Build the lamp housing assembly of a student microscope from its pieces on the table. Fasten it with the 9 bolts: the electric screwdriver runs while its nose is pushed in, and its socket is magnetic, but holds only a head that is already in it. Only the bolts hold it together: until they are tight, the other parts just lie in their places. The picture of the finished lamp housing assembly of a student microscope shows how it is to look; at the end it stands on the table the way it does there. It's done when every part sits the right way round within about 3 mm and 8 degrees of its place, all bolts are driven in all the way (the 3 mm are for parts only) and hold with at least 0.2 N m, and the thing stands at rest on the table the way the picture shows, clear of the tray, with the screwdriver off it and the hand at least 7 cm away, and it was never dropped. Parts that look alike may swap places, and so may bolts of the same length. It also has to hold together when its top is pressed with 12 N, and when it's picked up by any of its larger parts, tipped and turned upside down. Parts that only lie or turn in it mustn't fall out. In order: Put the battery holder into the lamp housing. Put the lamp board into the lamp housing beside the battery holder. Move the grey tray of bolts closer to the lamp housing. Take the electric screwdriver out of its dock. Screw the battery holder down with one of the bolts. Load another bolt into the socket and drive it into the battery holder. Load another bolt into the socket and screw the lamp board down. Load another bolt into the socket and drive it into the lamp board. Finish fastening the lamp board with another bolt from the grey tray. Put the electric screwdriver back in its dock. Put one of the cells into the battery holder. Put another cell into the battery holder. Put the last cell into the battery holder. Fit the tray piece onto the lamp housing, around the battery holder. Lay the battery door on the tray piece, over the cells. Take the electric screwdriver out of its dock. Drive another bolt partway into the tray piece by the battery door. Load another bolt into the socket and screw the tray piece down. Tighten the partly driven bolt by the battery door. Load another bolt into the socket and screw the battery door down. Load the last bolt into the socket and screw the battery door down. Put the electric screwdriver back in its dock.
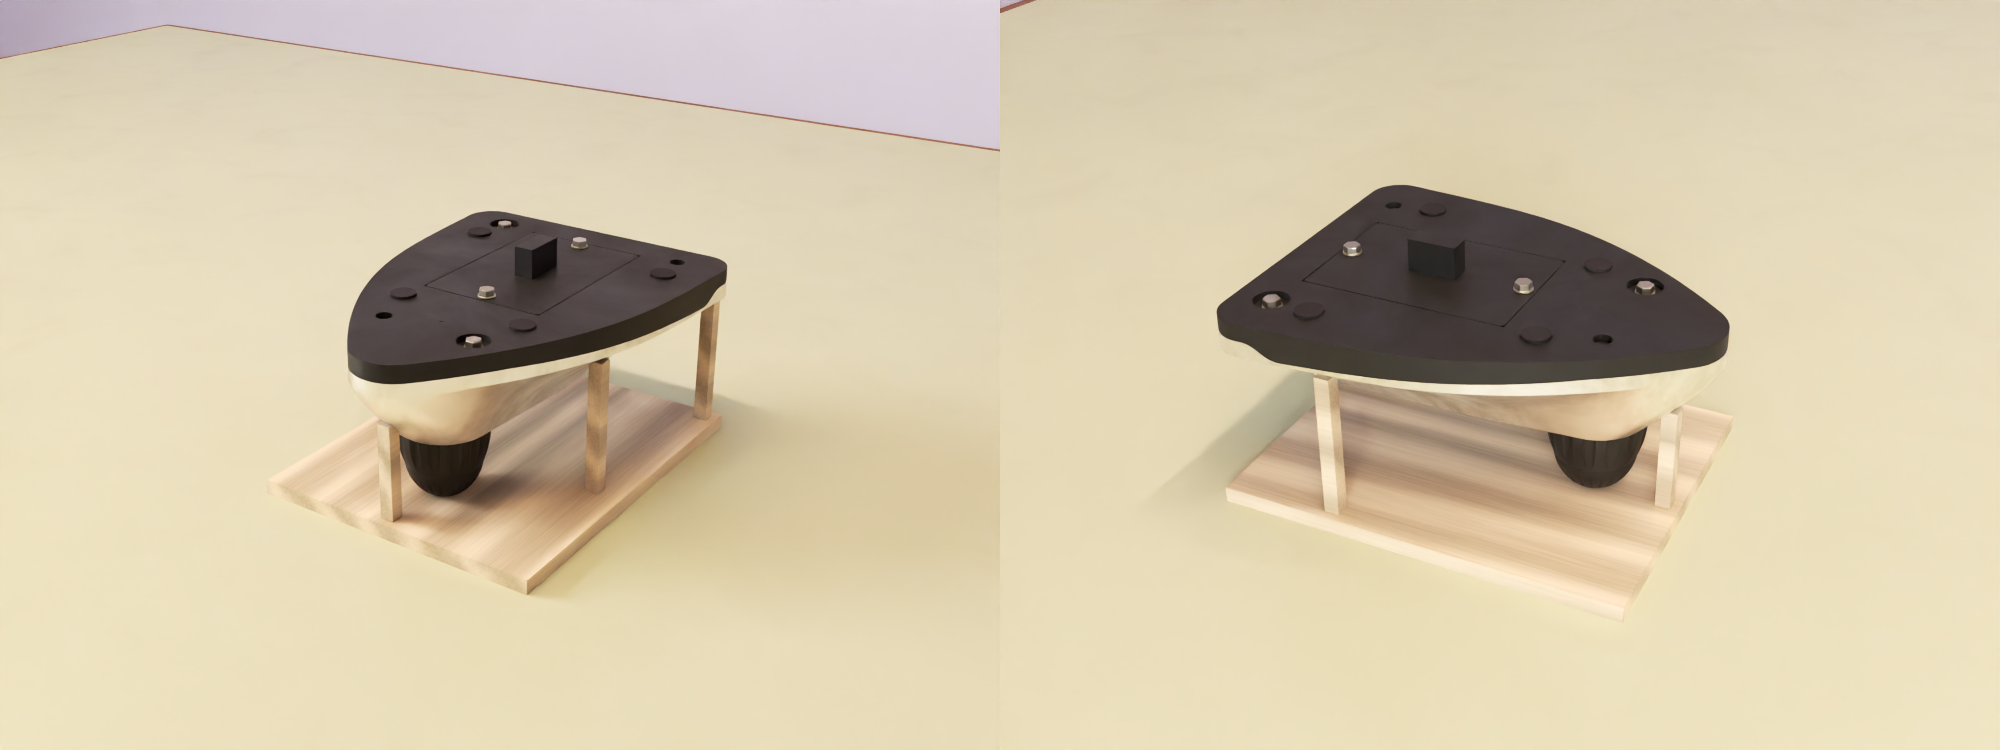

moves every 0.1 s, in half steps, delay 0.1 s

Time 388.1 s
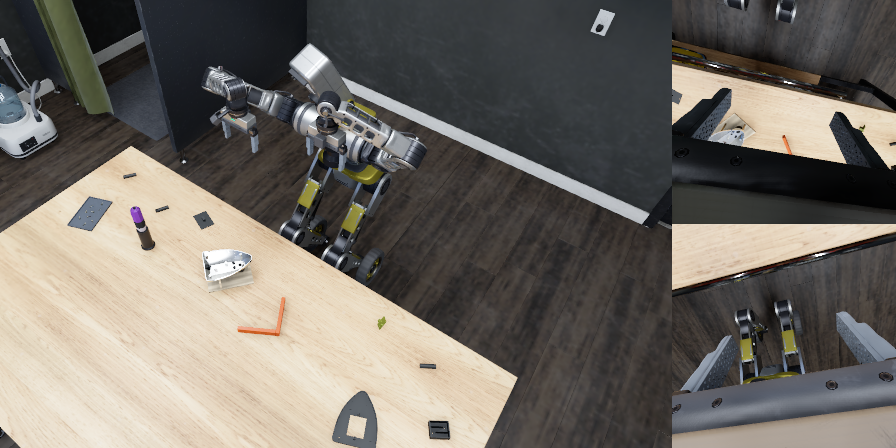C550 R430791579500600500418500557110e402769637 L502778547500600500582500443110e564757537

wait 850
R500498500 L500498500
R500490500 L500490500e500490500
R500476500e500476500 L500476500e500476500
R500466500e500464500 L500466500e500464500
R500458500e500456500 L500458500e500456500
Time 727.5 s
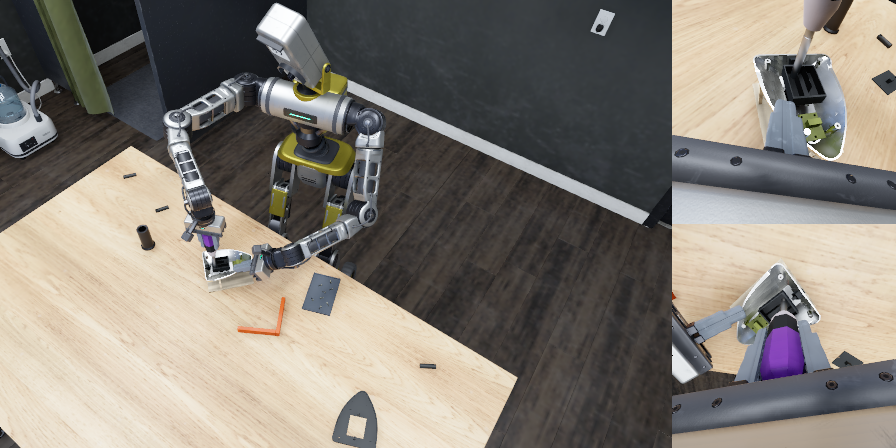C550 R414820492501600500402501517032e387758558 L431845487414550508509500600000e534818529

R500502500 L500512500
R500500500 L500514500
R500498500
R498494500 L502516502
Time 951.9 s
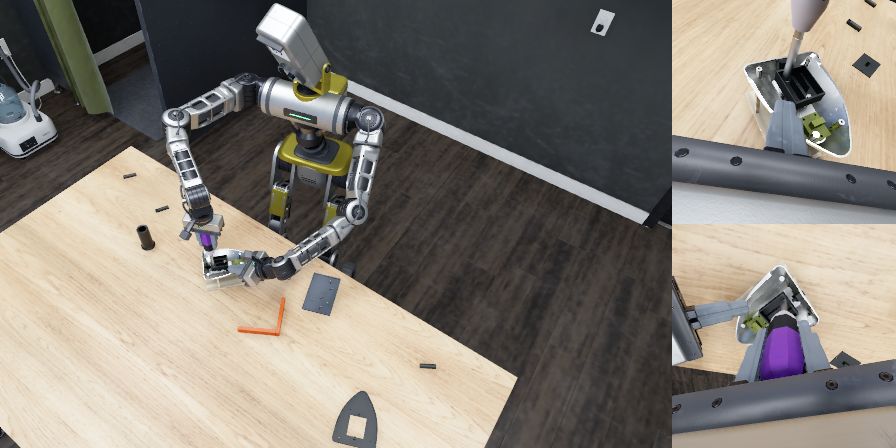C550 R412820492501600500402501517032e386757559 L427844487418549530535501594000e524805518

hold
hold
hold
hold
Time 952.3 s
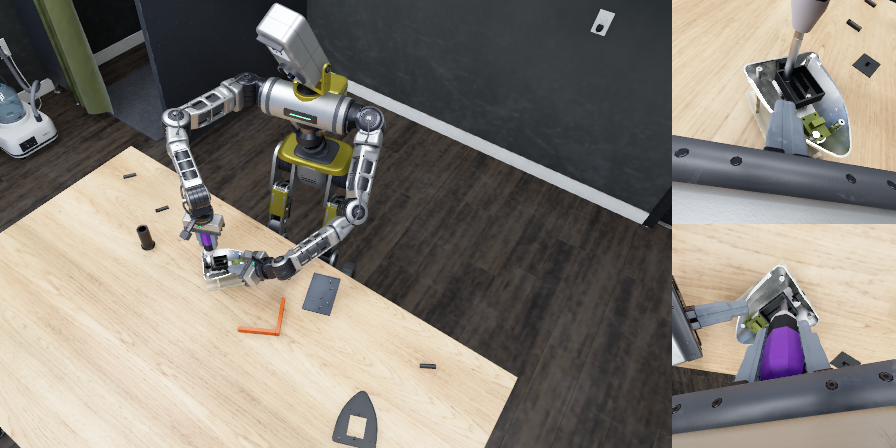C550 R412820492500600499402501517032e385757559 L427844487418549530535501594000e524805518

hold
hold
hold
hold
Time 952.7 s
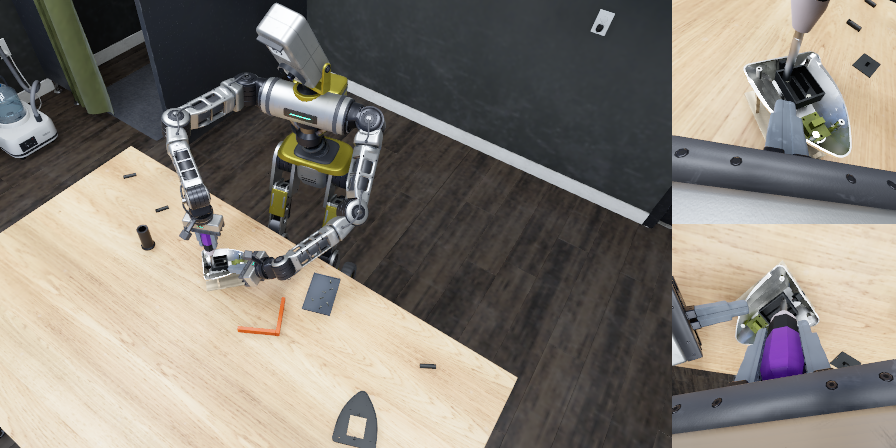C550 R412820492501600499402501517032e385757559 L427844487418549530535501594000e524805518

hold
hold
R500512502
hold
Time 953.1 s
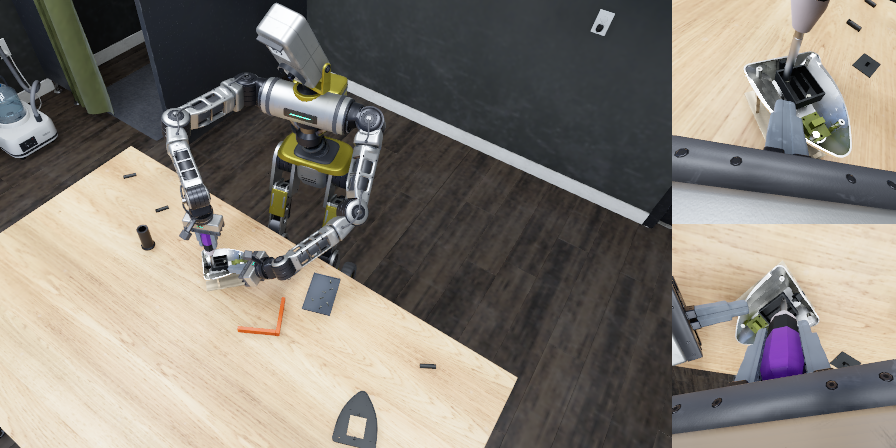C550 R412820492501600499402501517032e385757559 L427844487418549530535501594000e524805518

hold
R500512504
hold
R500514504
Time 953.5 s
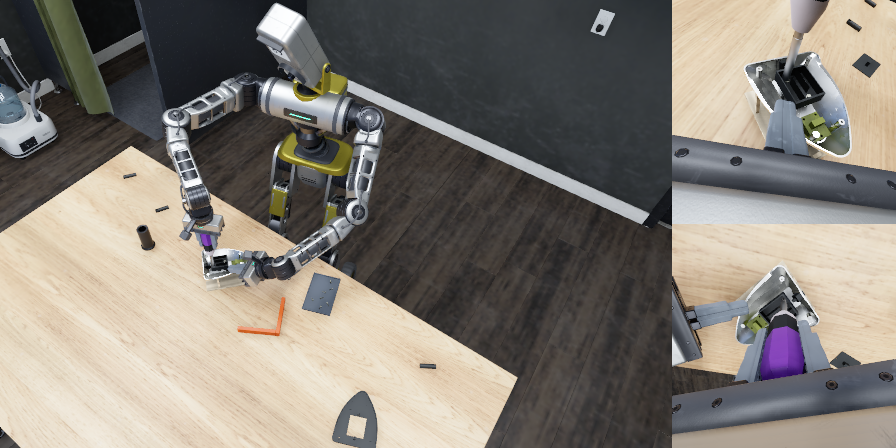C550 R412820492501600500401501517032e386757559 L427844487418549530535501594000e524805518

hold
hold
R500512502
hold
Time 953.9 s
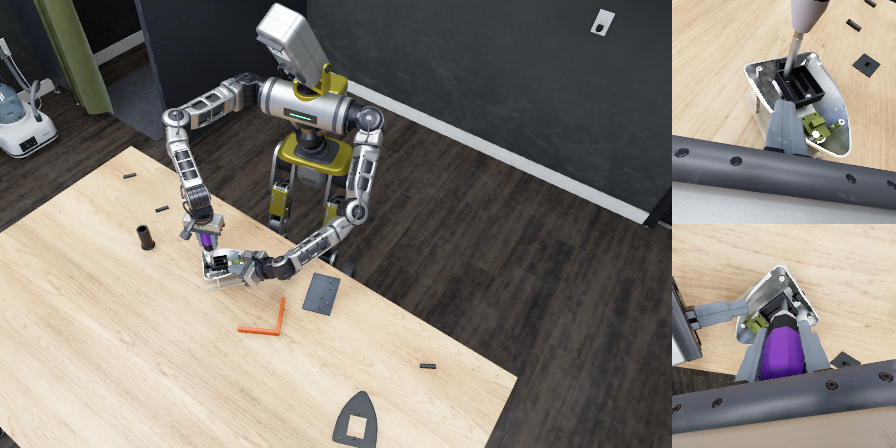C550 R412820492500600499402500517032e386757559 L427844487418549530535501594000e524805518

hold
hold
hold
hold
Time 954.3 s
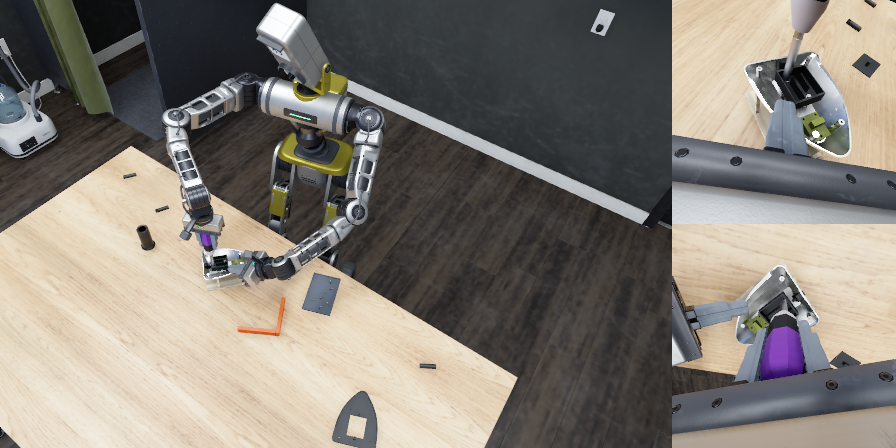C550 R412820492500600500402500517031e386757559 L427844487418549530535501594000e524805518

hold
hold
R500512504502500500490
R500512504502500500490
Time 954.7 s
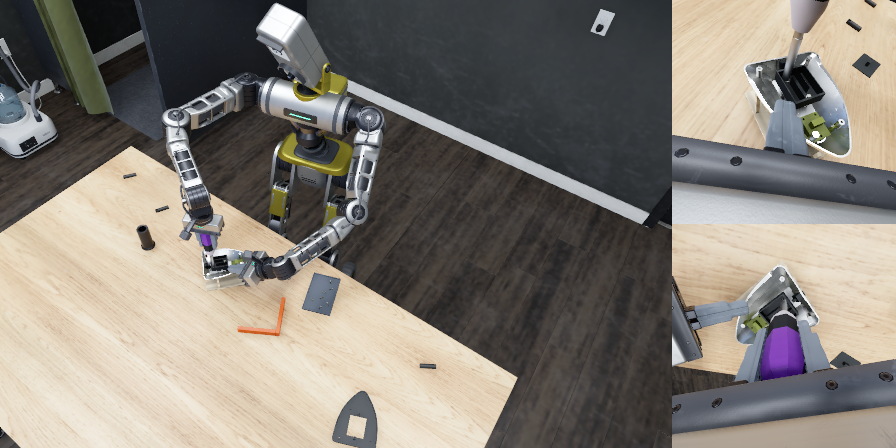C550 R412820492501600500402501517032e386757559 L427844487418549530535501594000e524805518

R500512502502500498490
R500512502502500498490
hold
hold
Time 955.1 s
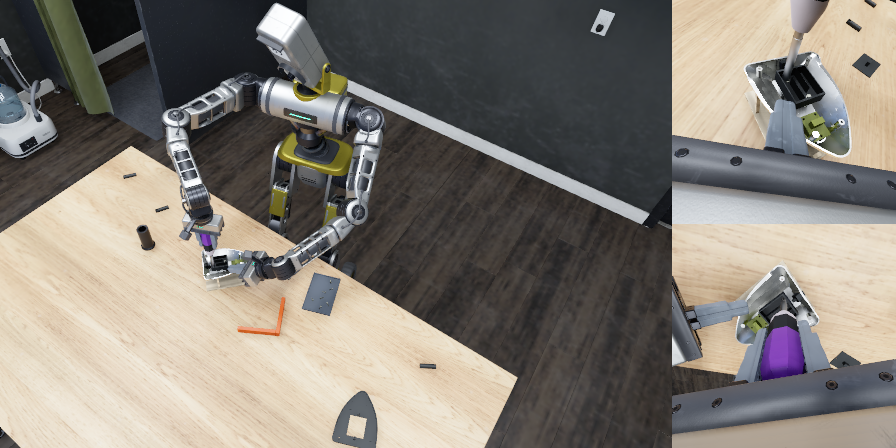C550 R412820492501600500402501517032e386757559 L427844487418549530535501594000e524805518

hold
hold
hold
R500512504502500500490
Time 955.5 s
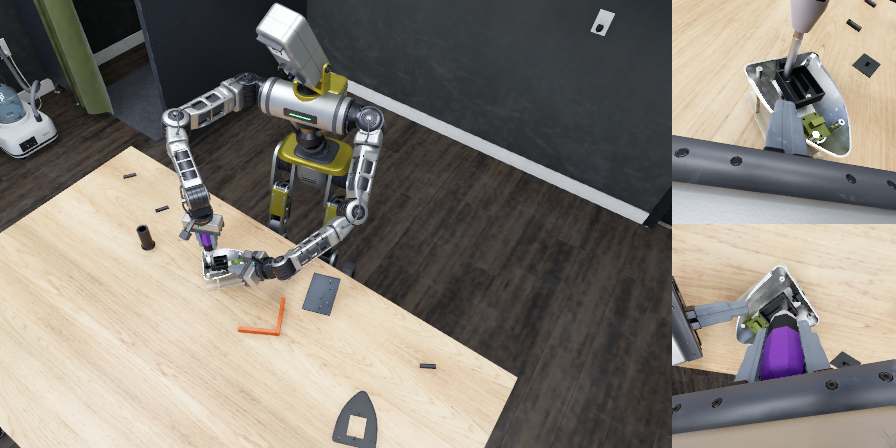C550 R412820492501600499402501517031e386757559 L427844487418549530535501594000e524805518

R500512504502500498490
R500512502502500498490
R500514502502500500490
R502512502502500500490
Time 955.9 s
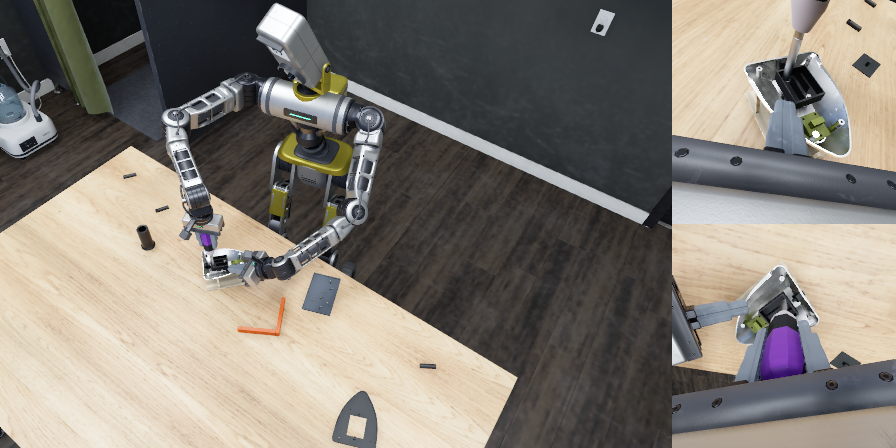C550 R412820492501600499401501517032e385757559 L427844487418549530535501594000e524805518

hold
R500512504502500498490
R500512504502500498490
R500514502502500498490
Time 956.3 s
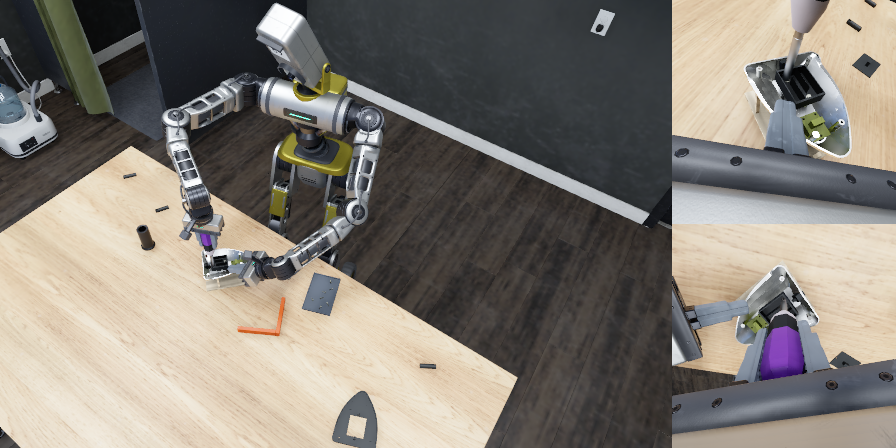C550 R412820492500600500401500517032e386757559 L427844487418549530535501594000e524805518

R500514502502500500490
hold
hold
hold
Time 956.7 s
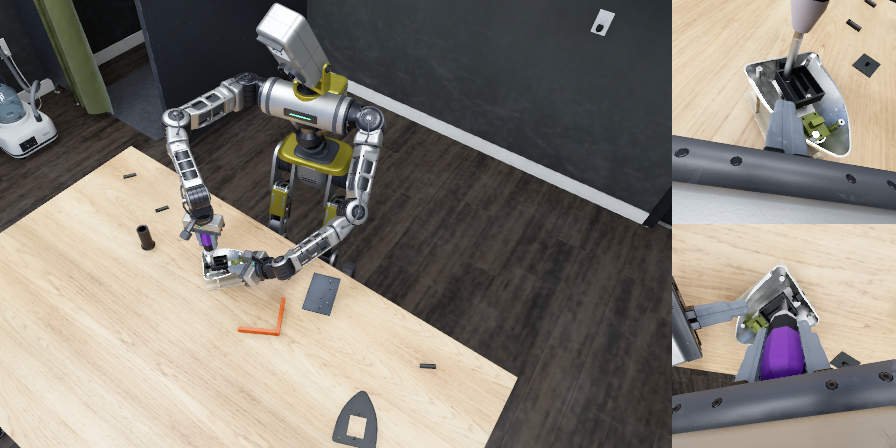C550 R412820492500600500401500517032e386757559 L427844487418549530535501594000e524805518

hold
R500514502502500498500
R500514502502500498490
R500514504502500498490
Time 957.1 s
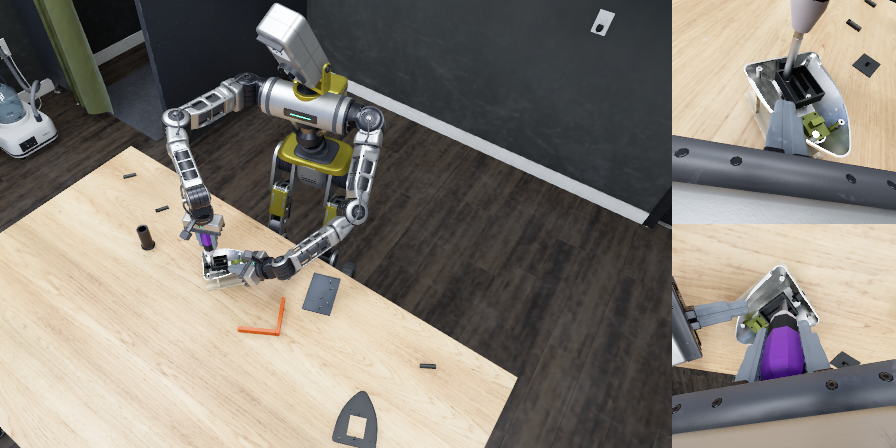C550 R412820492500600500401500517032e386757559 L427844487418549530535501594000e524805518

R500514504502500500490
R500514502502500500490
hold
R500514504502500498500
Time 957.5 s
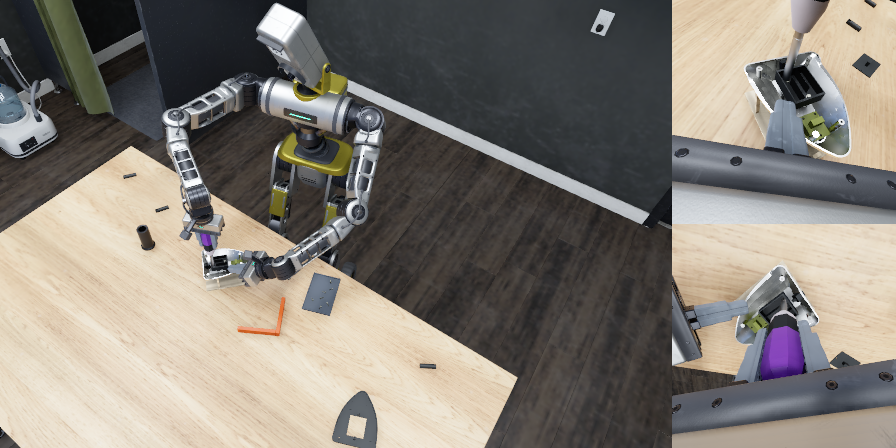C550 R412820492500600500401500517032e386757559 L427844487418549530535501594000e524805518

R500514504502500498490
R500514504502500498490
R502512502502500498490
R500510502502500498490
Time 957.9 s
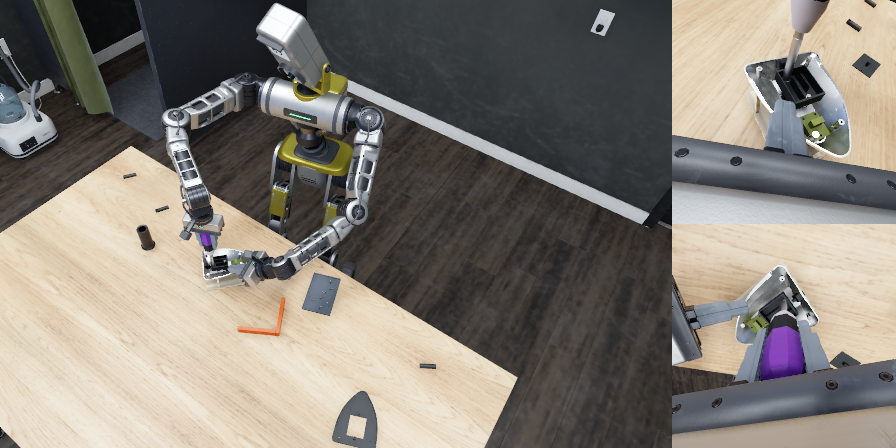C550 R412820492500600499401500517032e385757559 L427844487418549530535501594000e524805518

R500506502
R500502502
R502498502
R502496502
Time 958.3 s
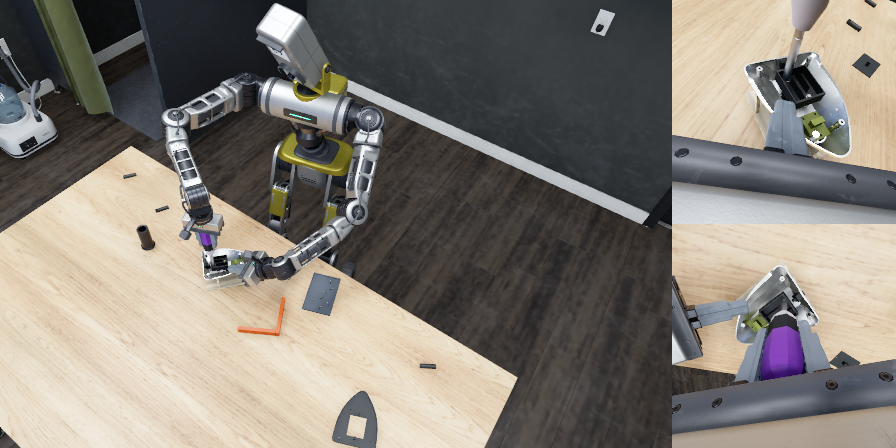C550 R412820492501600500401501517032e385757559 L427844487418549530535501594000e524805518

R502494504
R500492502
R500490500
hold
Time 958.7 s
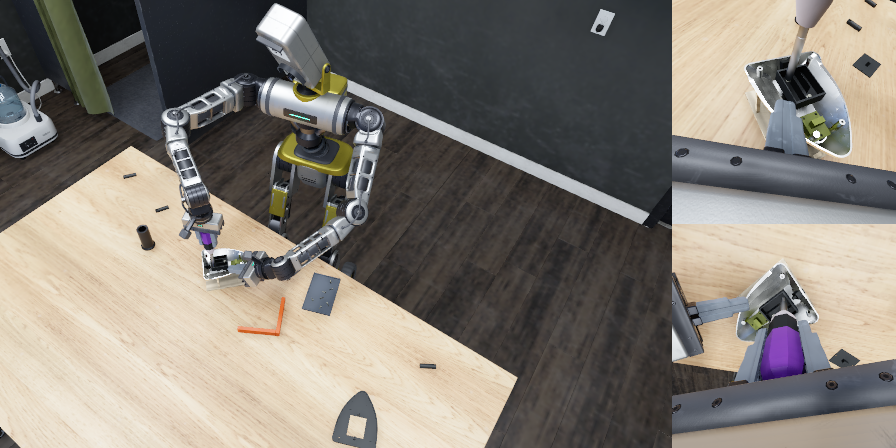C550 R412819493501600500401501517032e385757559 L427844486418549530535501594000e524805518

hold
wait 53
R498500500
hold
R500500502
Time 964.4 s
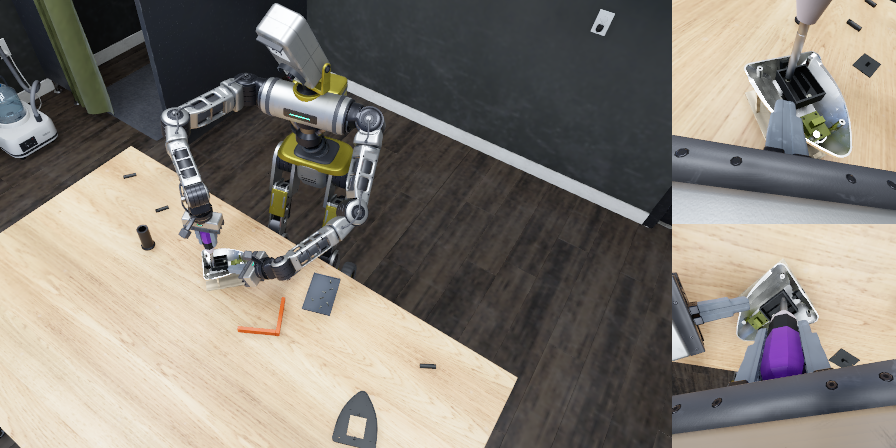C550 R412818492501600500401501517032e385756559 L427844486418549530535501594000e524805518

hold
hold
R500498500
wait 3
R500502500
R500504500
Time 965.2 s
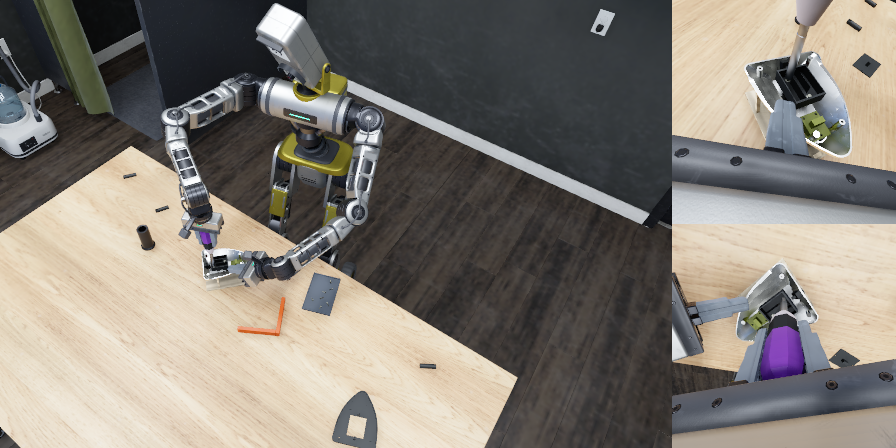C550 R412819493501600500401501517032e385757559 L427844486418549530535501594000e524805518

R500508500
R500510500
R500512500
R500512500
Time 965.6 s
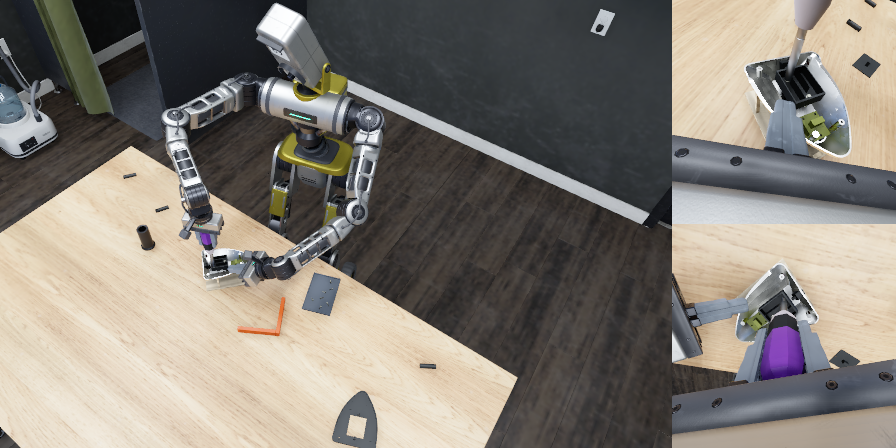C550 R412819493501600500401501517032e385757559 L427844487418549530535501594000e524805518

R500512500
hold
hold
hold
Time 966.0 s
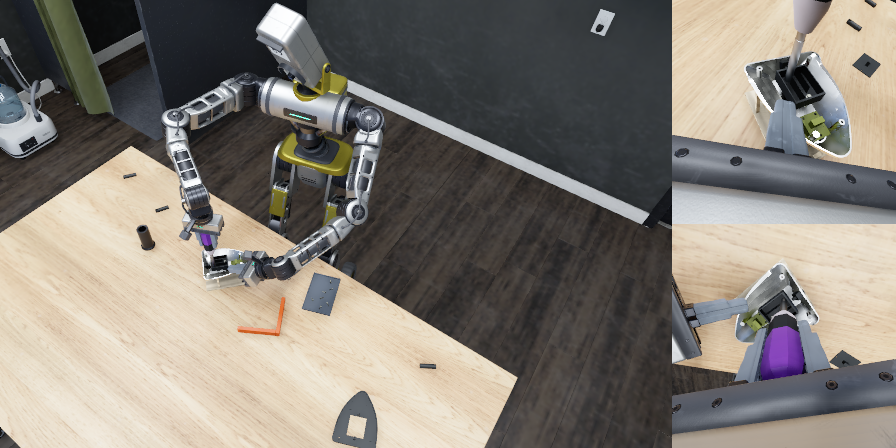C550 R412820493501600500401501517032e385758559 L427844487418549530535501594000e524805518

hold
hold
hold
hold
hold
hold
hold
R500510500
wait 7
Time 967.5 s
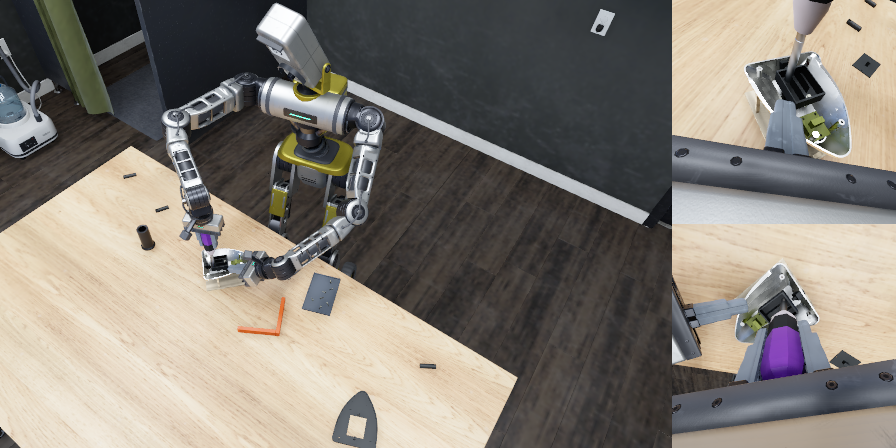C550 R412820493501600500401501517032e385758559 L427844487418549530535501594000e524805518

hold
hold
R498510500
hold
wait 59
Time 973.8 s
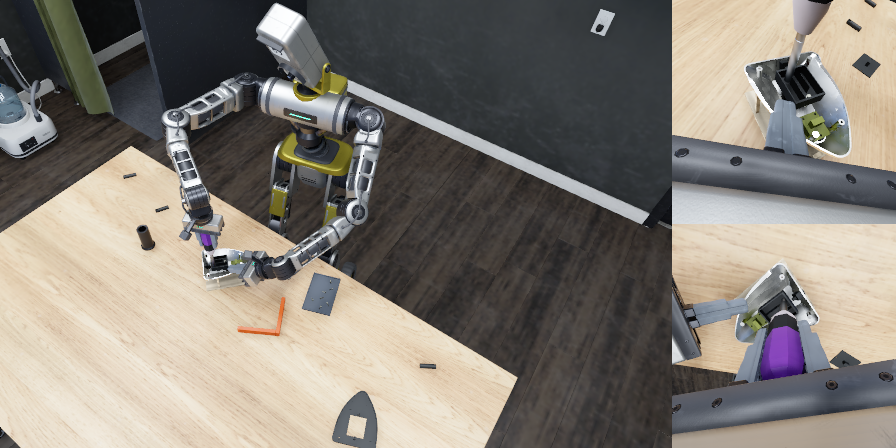C550 R412820493501600500401501517032e385758559 L427844487418549530535501594000e524805518

hold
hold
hold
hold
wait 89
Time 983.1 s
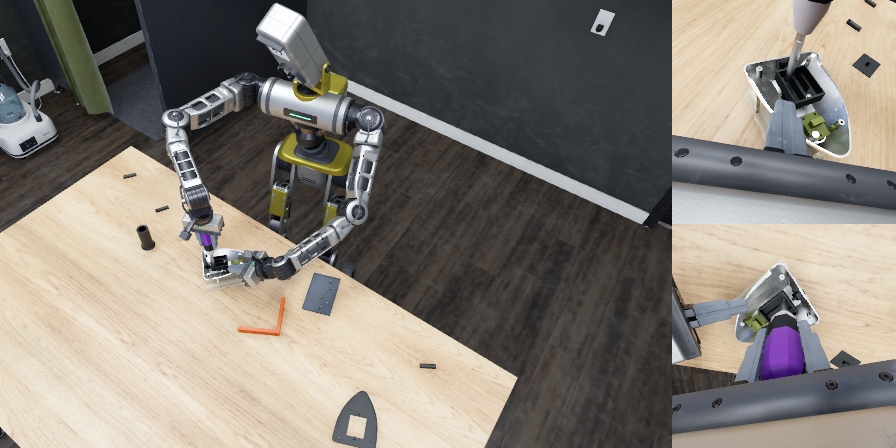C550 R412820493501600500401501517032e385758559 L427844487418549530535501594000e524805518

hold
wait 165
L500502500
R500508500 L502504500
R500506500 L502508498
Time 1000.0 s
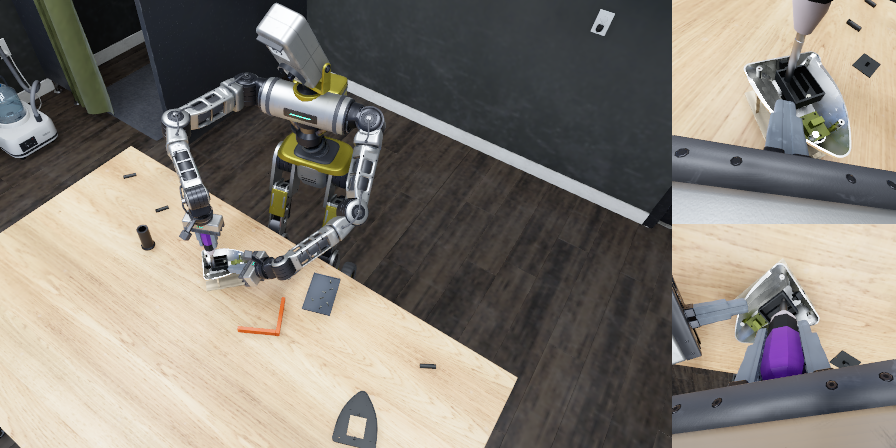C550 R412820493501600500401501517032e385758559 L427844487418549530535501594000e524805518

R500504500 L502510498
R500504500 L500510500
R500502500 L500510500
R498500500 L500510500
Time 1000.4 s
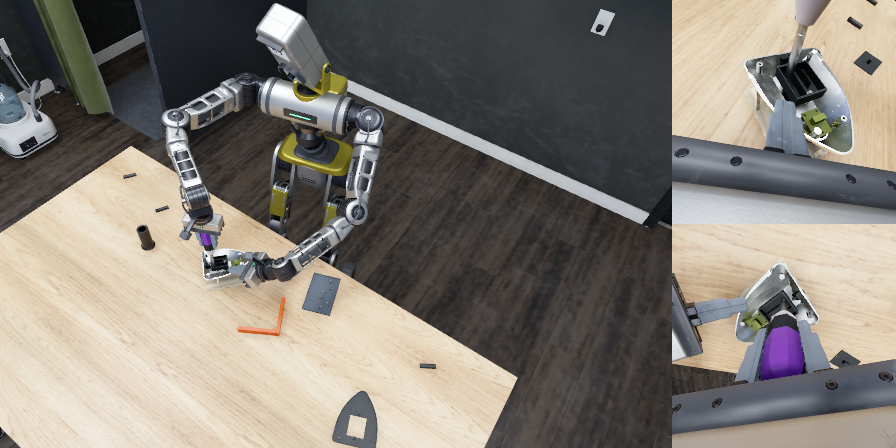C550 R412820493501600500401501517032e385758559 L427845486418549530535501594000e524806519

R498498500 L502512500
R498494500
R500488500
R500480500e502484500
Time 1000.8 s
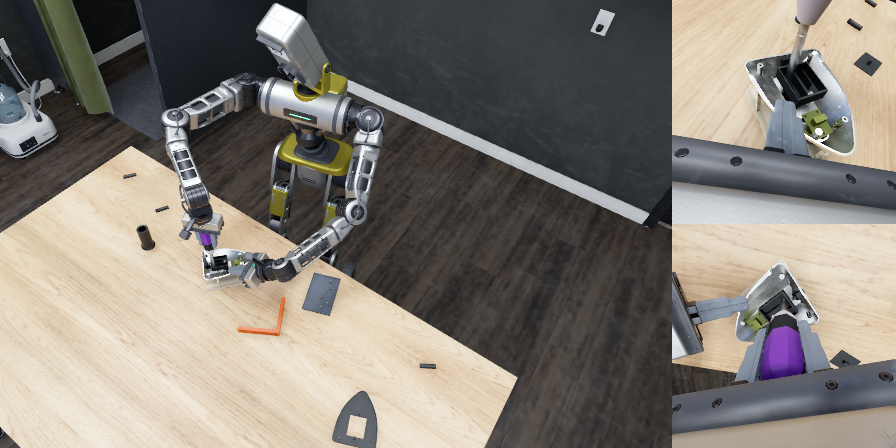C550 R412820493501600500401501517032e385758559 L427845486418548530535501594000e524806519

R500478500
R500480498
R500482500
R500484500 L504510500
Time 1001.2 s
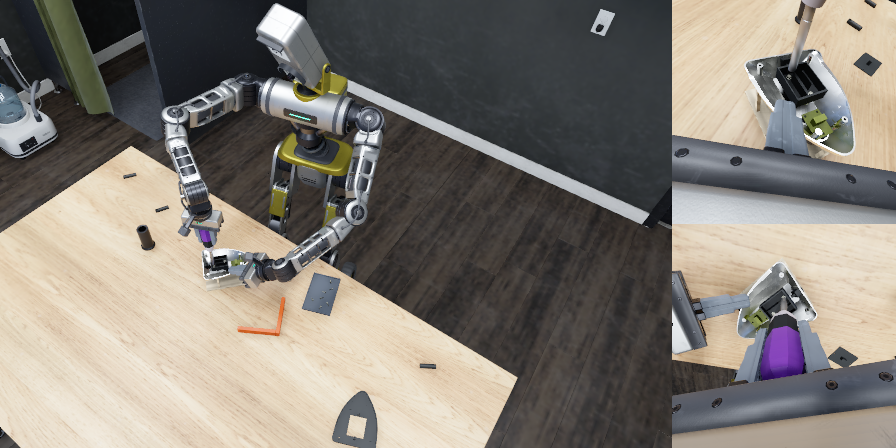C550 R412816493501600500401501517032e385755559 L427845486418548530535501594000e524806519

R500490498 L504506500
R500494498 L506498500
R504492500 L508486498
R514484503 L512472496498502498500
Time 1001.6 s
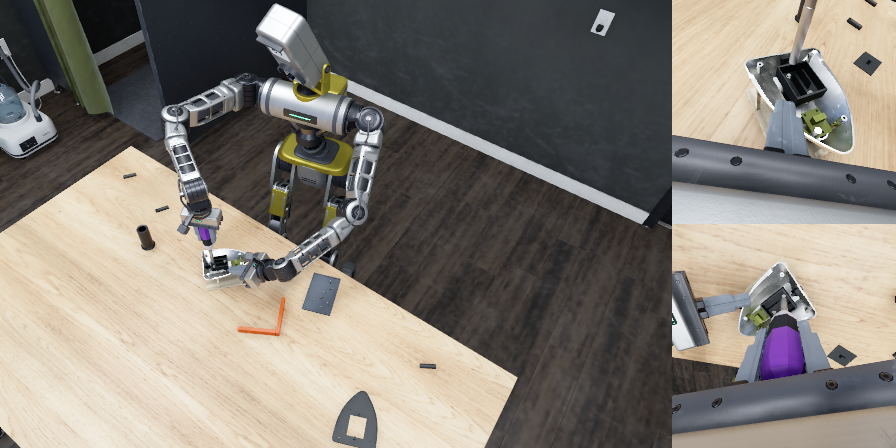C550 R412814493501600500401501517032e385754559 L428845486418549530535501594000e525806519

R530472507 L518470495490504500500
R550460510 L526478497480512501500
R567454511 L536488496468520499500
R581458515e527470485 L546498496452530498500e537482486
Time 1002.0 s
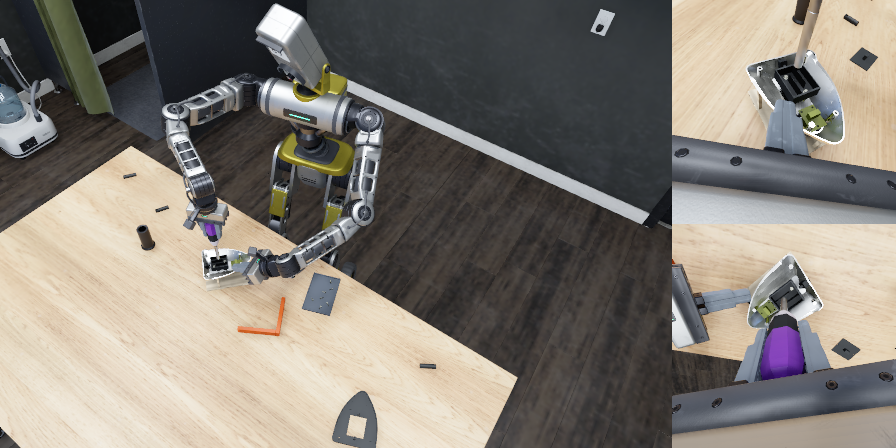C550 R419808494501600500401501517032e387751559 L432840485420552529539508592000e530805517

R593468518 L554510496444540496500
R597484520 L558514496440546497500
R593498518 L560516495440548497500
R583510517 L562516495442550494500
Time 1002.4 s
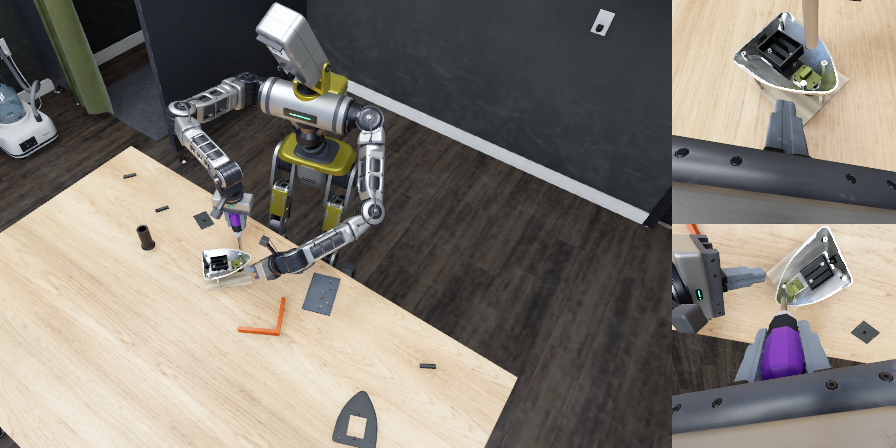C550 R436801497501600500401501517032e394747555 L441841485428563527559536572000e538801515

R569520513 L562516495446554492500
R546520508e525502487 L560516495448558492500
R526514503 L560516495450558492514
R512504501 L560514495454560492508
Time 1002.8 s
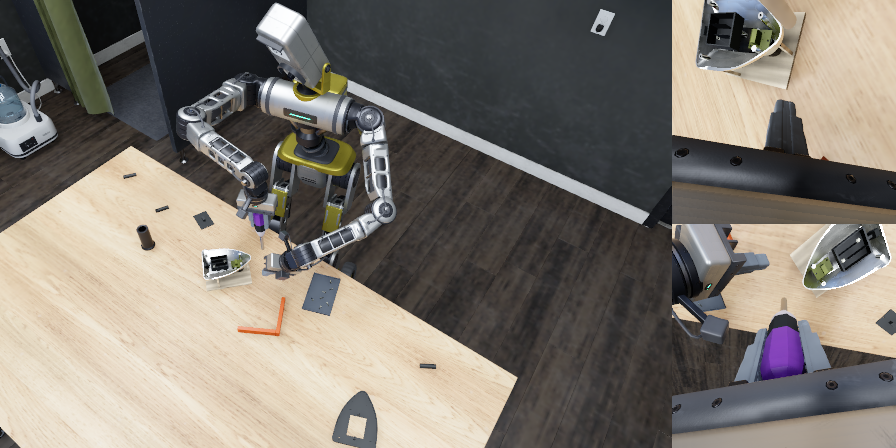C550 R452805501501600501401501517032e401747550 L455844484441578522581555523000e547799513

L562512493458564490500e528476495
L562514495459564488500
L562516495461566488500
L562514495465568487500
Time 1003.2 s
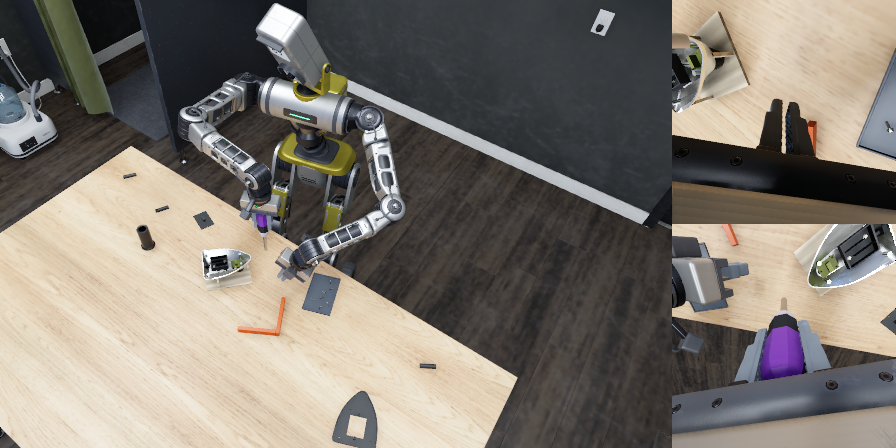C550 R455806501501600500401501517032e402747550 L470848482459590516579544458006e554795513

L562512495467570485500
L562512495471570483500
L562512495475570483500
L562512495477572481500e520478497
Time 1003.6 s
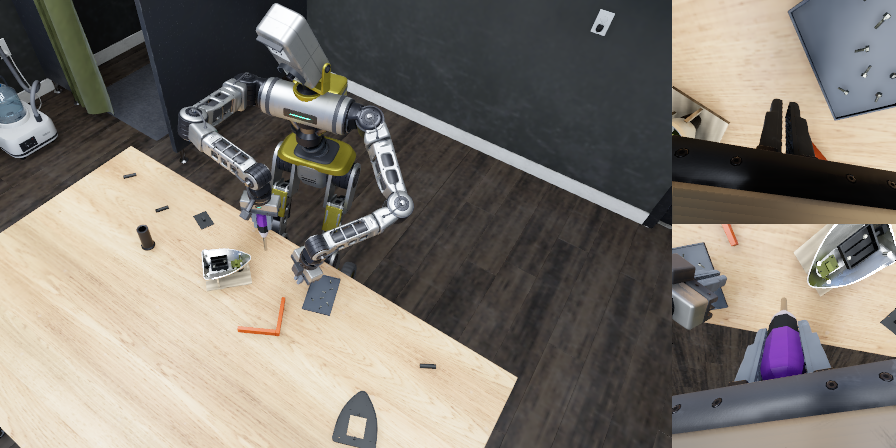C550 R455806501501600501401501517032e402747550 L484851481476597510548520415006e559791513

L560512495481572481500
L554510494485564483500
L546508496489552484500
L532504497494538488500
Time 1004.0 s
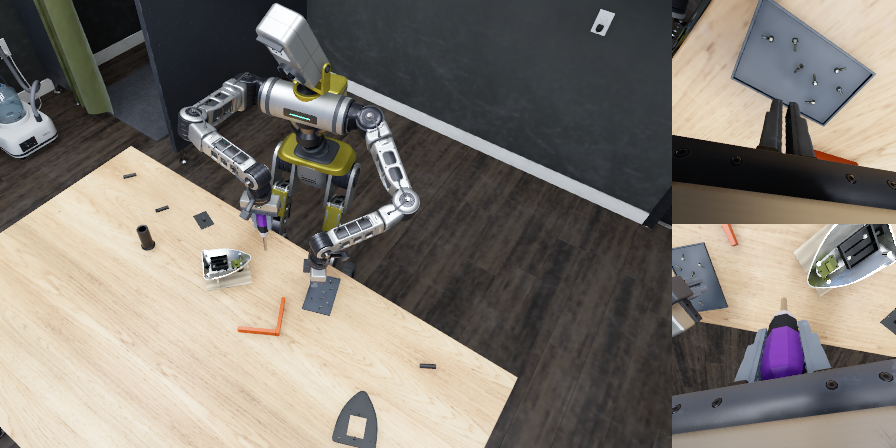C550 R455806501501600501401501517032e402747550 L497853480493600503499503400006e563788513

L518504497498522492500
hold
L502500500500502500500
hold
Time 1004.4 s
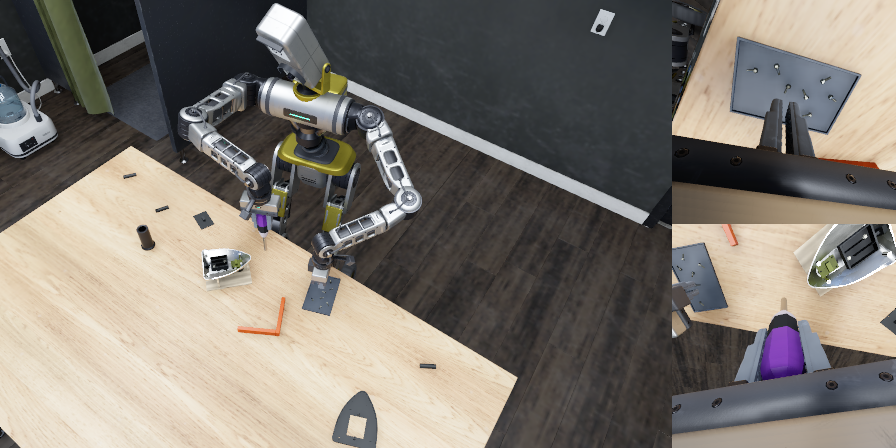C550 R455806501501600501401501517032e402747550 L502854480500600501480501402006e565787513

hold
hold
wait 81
L500504500500504498500
L500512500500508498500
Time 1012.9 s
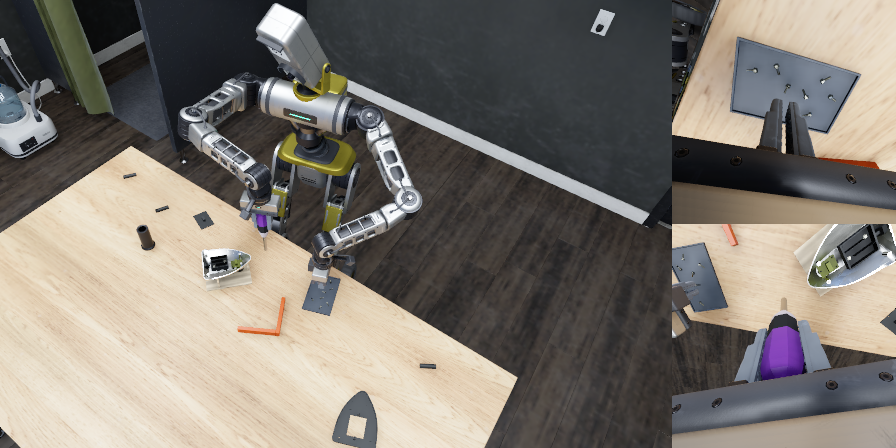C550 R455806501501600501401501517032e402747550 L502854480500600501480501402006e565787513

L500522500498514500500
L500530502498522500500
L500530502500522500500
L500530500500518500500
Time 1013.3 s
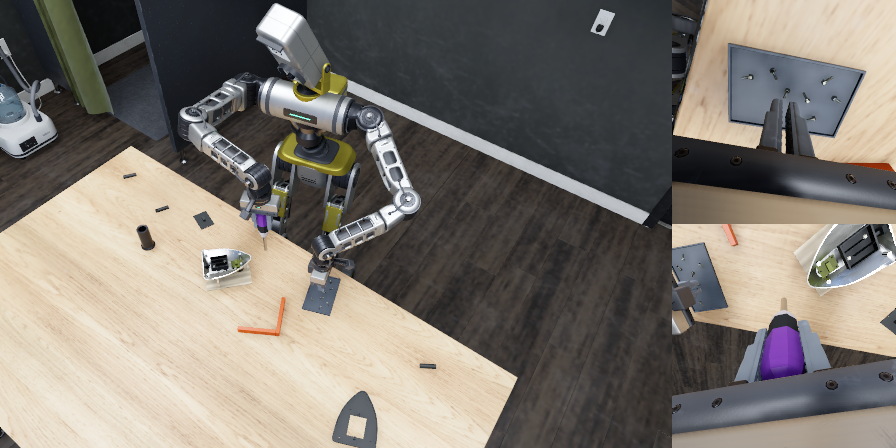C550 R455806501501600501401501517032e402747550 L502859480501600500469500405006e564788513

L500522500500512500500
L500512500
L500506500
hold
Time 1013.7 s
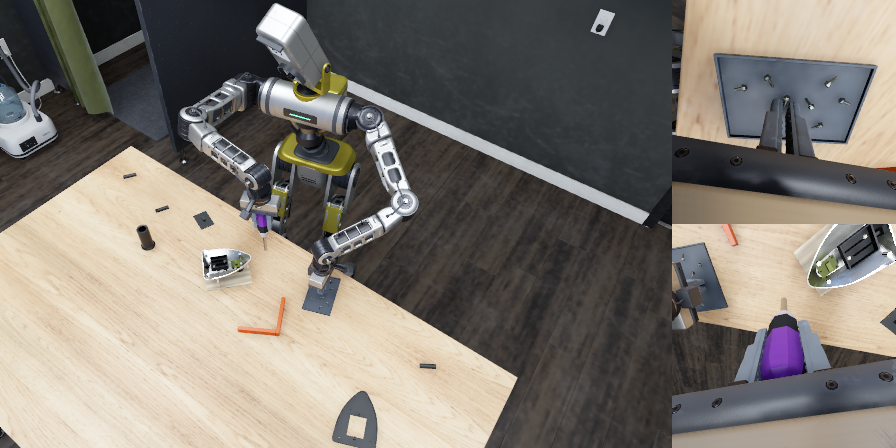C550 R455806501501600501401501517032e402747550 L502863480501600500460500408006e563790513

L500502500500500500497
hold
hold
hold
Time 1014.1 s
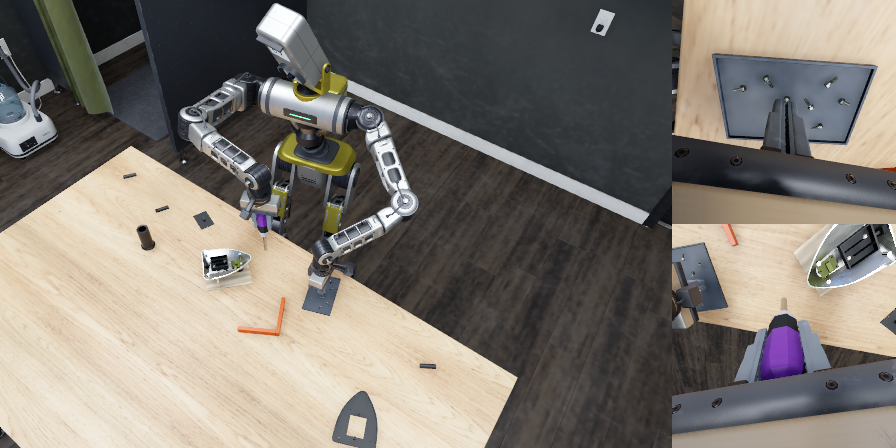C550 R455806501501600501401501517032e402747550 L502864480501600500460500408001e563790513

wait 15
L500500500
L500494500
L500486500
L500480500500498500500
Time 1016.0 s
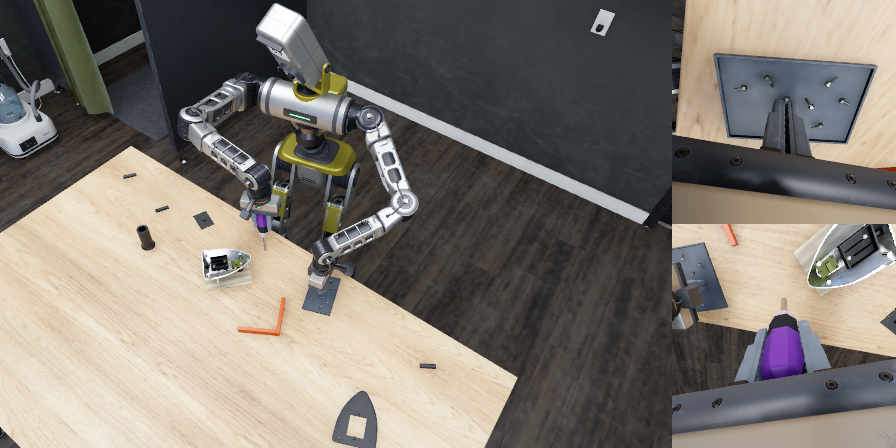C550 R455806501501600501401501517032e402747550 L502863480501600500460500408002e563790513

L496478502500492502500
L492478504500486506500
L486482507502472512500
L478488509505456518500
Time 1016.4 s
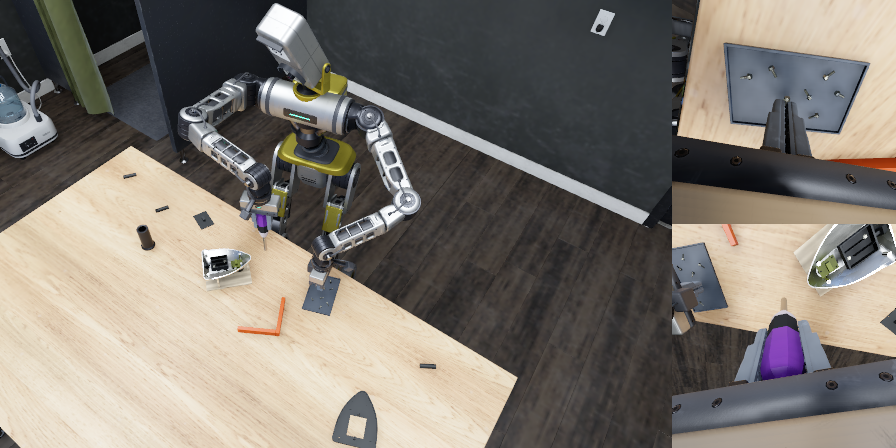C550 R455806501501600501401501517032e402747550 L501859480499600500466500406002e564788513

L471492513507442522500e516504509
L467494515509434526500
L465496515513430527500
L465494515517430527500
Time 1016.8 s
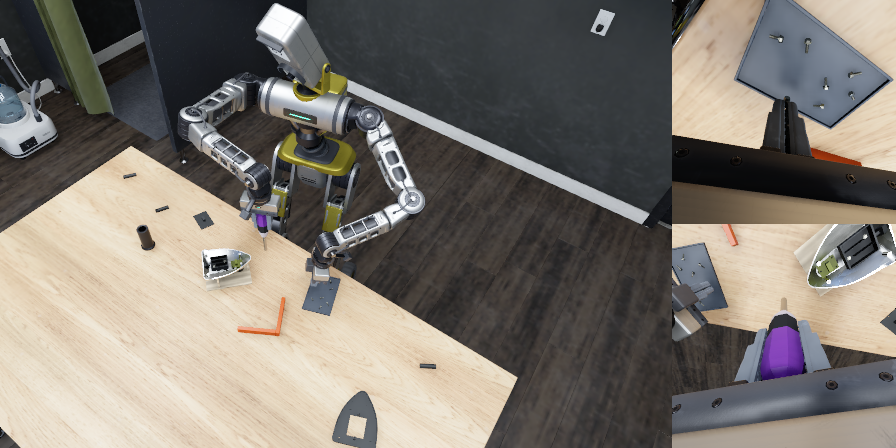C550 R455806501501600501401501517032e402747550 L494856483479598501513504401002e568790516

L465494515521432527500
L465492515525434527500
L467492513529434527500
L467494513531436527500e513512515
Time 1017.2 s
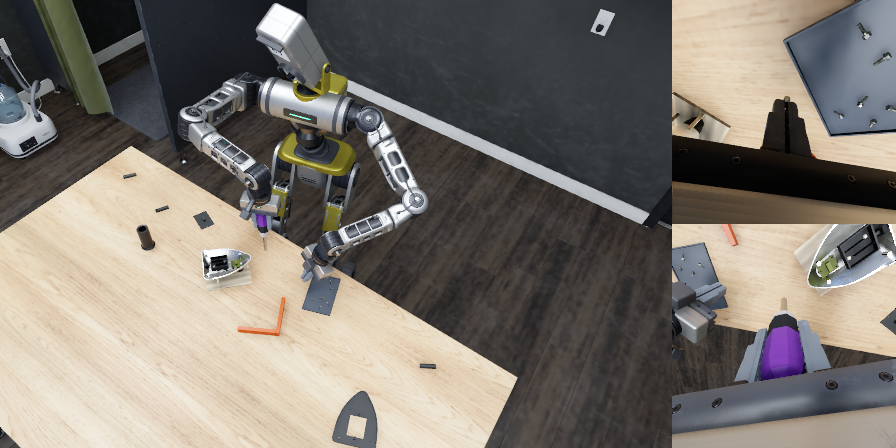C550 R455806501501600501401501517032e402747550 L486855487459591501558527423002e571794519

L465494515535438529500
L465492515539440528500
L467494515543444526500
L467492515545446526500
